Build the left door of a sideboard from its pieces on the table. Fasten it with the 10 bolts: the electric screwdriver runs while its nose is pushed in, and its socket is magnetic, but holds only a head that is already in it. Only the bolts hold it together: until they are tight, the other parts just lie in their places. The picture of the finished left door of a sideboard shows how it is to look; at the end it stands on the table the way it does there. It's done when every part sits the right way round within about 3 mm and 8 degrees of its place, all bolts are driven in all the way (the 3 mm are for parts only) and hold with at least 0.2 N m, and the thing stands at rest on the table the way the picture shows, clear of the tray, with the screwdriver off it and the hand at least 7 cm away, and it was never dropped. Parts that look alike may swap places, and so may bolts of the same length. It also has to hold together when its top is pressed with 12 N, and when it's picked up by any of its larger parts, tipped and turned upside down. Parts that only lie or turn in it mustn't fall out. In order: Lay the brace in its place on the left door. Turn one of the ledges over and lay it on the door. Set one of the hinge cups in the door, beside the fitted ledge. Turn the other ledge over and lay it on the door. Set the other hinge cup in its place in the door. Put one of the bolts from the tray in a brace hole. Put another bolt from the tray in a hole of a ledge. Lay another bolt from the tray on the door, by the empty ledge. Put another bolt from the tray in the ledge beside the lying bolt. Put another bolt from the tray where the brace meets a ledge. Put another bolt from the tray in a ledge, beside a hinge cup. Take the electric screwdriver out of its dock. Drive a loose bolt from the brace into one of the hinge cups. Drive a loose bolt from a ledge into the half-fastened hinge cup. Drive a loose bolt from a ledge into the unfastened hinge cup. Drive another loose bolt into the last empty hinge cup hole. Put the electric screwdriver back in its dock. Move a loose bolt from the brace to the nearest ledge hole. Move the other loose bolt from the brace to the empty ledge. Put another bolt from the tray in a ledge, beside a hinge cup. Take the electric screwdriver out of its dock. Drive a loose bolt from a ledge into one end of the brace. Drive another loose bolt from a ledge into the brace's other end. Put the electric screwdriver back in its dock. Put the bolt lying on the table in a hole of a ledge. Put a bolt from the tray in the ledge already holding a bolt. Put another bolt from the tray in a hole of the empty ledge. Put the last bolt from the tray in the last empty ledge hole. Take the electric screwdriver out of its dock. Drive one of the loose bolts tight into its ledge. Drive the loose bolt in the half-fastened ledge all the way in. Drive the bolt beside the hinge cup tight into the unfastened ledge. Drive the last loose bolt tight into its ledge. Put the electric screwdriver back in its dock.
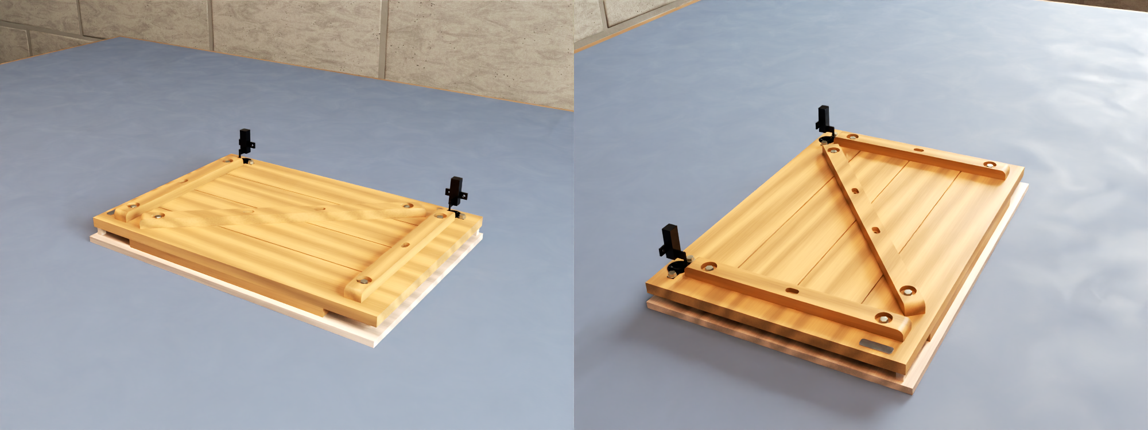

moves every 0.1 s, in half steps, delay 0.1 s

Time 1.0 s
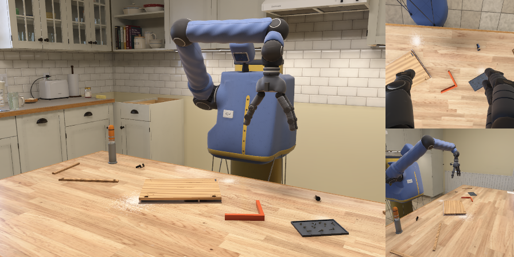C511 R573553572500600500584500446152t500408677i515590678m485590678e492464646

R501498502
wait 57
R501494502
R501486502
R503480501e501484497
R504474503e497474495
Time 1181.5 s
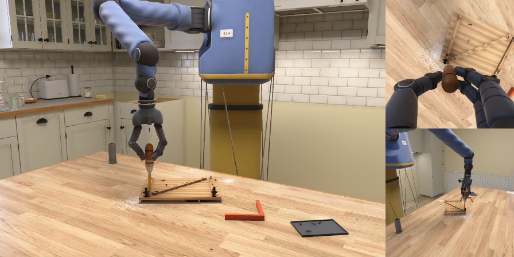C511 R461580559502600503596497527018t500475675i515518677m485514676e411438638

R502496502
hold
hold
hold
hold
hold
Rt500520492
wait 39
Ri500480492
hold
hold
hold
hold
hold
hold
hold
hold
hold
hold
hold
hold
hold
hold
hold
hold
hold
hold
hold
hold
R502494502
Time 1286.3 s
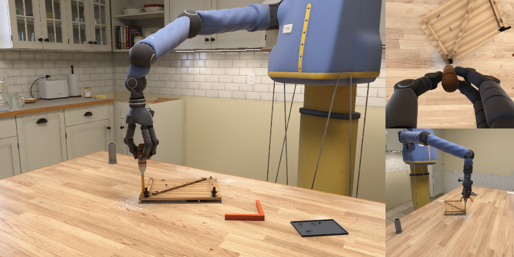C511 R453580560505600500582496443018t500476675i515518677m485513676e499455651

hold
hold
hold
hold
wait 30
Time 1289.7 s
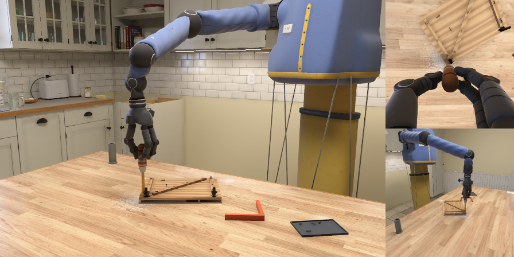C511 R453580560505600500582496443018t500476675i515518677m485513676e499455651

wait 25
R504494501
R503492503
hold
R505496504
R506500502
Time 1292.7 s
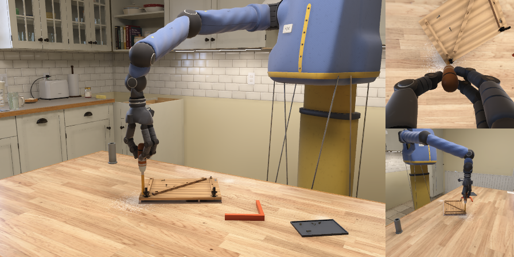C511 R453580560505600500582496443018t500476675i515518677m485513676e499454651

R503500503
R503500503
R504494501
hold
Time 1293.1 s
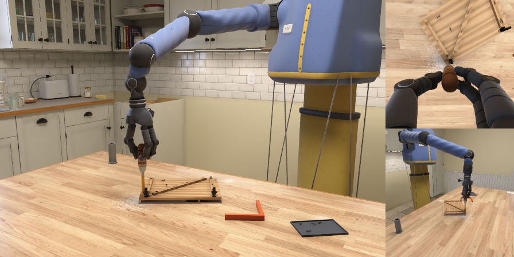C511 R453580560505600500582496443018t500476675i515518677m485513676e498455651

hold
hold
hold
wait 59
R505494504
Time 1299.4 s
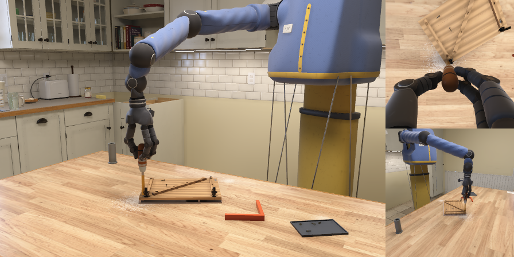C511 R453580560505600500582496443018t500476675i515518677m485513676e498454651

hold
R504496501
R504500498
R504502498
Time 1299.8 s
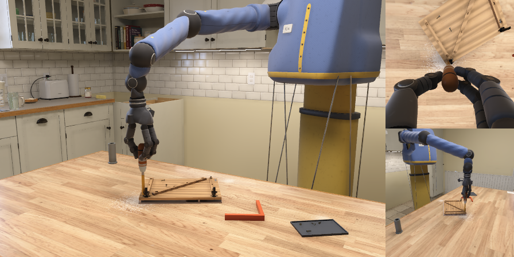C511 R453580560505600500582496443018t500476675i515518677m485513676e498454652

R504500501
R506494502
hold
hold
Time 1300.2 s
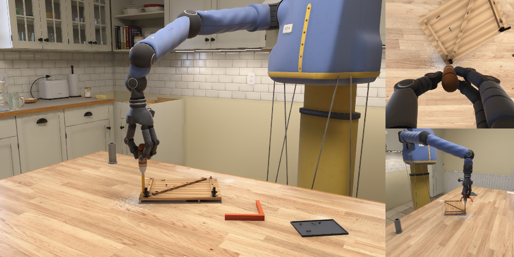C511 R453580560505600500582496443018t500476675i515518677m485513676e499455651

hold
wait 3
R503496503
hold
hold
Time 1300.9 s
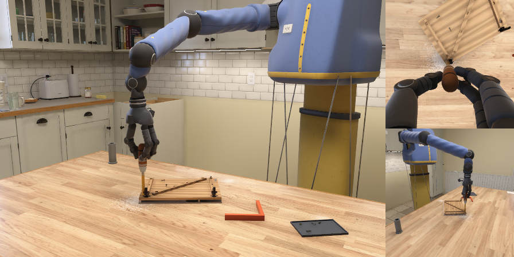C511 R453580560505600500582496443018t500476675i515518677m485513676e498454651

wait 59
R504496501
R504498501
R504500501
R503500503
R503502503
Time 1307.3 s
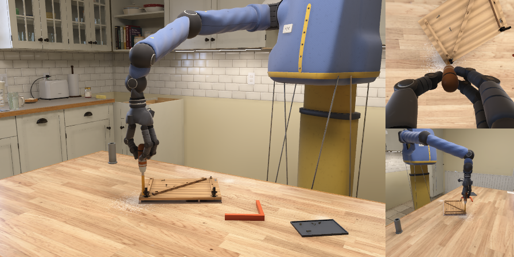C511 R453580560505600500582496443018t500476675i515518677m485513676e499455651

R503504503
R504504501
hold
R506502502
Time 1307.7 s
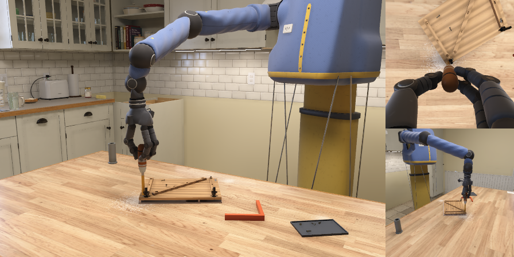C511 R453581560505600500582496443018t500476675i515518677m485513676e499455651

hold
hold
R503504503
hold
hold
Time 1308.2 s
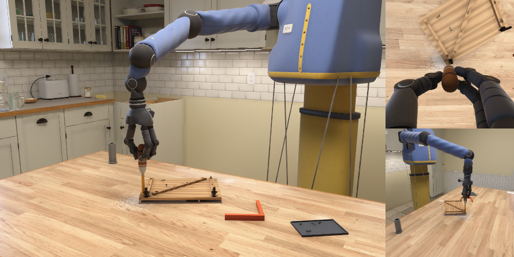C511 R453581560505600500582496443018t500476675i515518677m485513676e499455651

hold
hold
hold
hold
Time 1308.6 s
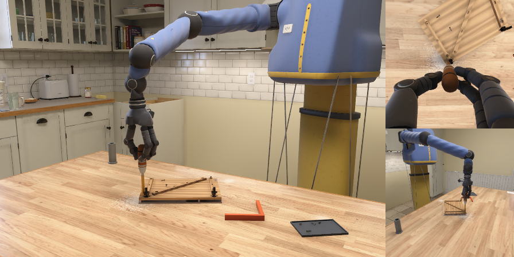C511 R453581560505600500582496443018t500476675i515518677m485513676e499455651

R504504501
hold
hold
R503504503
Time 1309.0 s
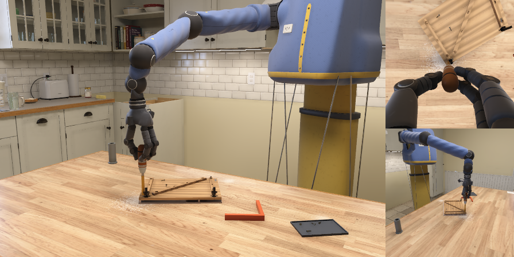C511 R453581560505600500582496443018t500476675i515518677m485513676e499456650

hold
hold
hold
hold
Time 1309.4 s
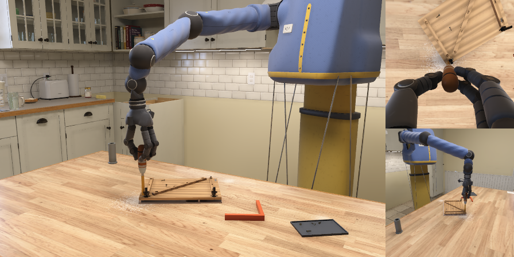C511 R453581560505600500582496443018t500476675i515518677m485513676e500456650

hold
hold
R506504502
hold
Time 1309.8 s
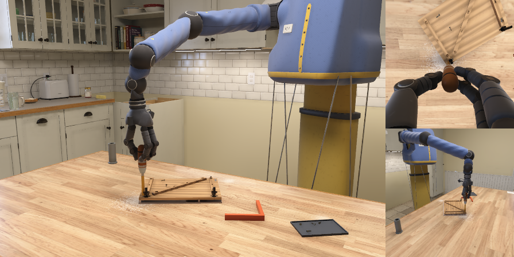C511 R453581560505600500582496443018t500476675i515518677m485513676e500456650

hold
hold
hold
hold
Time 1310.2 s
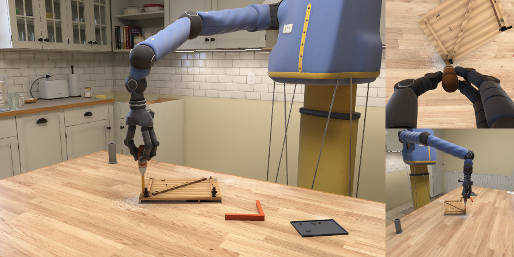C511 R453582560505600500582496443018t500476675i515518677m485513676e500456650

R505504504
hold
hold
hold
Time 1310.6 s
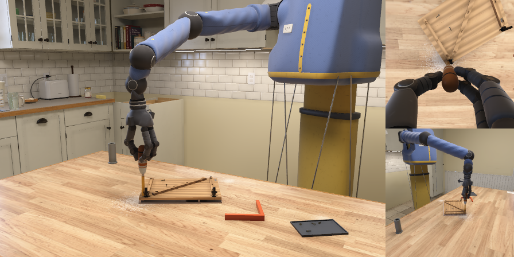C511 R453582560505600500582496443018t500476675i515518677m485513676e499456651

hold
hold
hold
hold
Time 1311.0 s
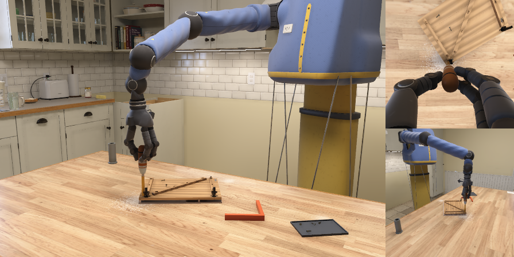C511 R453582560505600500582496443018t500476675i515518677m485513676e499456651

R503504503
hold
hold
hold
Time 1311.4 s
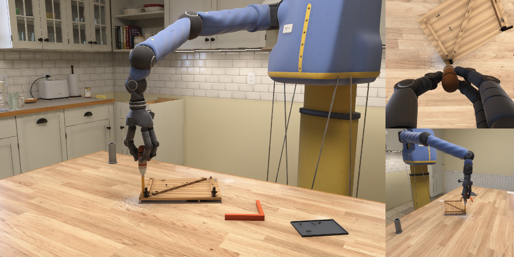C511 R453582560505600500582496443018t500476675i515518677m485513676e500456650

hold
R503504503
hold
hold
